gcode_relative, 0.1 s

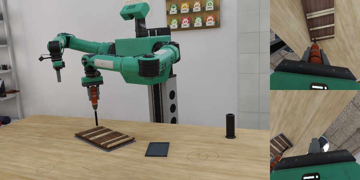R 519 -292 273, 0 0 -100, -41 -91 0, 0. L 509 42 192, -1 -1 -100, 90 -43 0, 34. Base. Camera 1435 1323 528, -68 -70 -19, -70 71 -8

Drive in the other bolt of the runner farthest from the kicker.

T2 G91 G1 X0.0 Y0.0 Z0.0 A0.0 B0.0 C0.0 S0.2
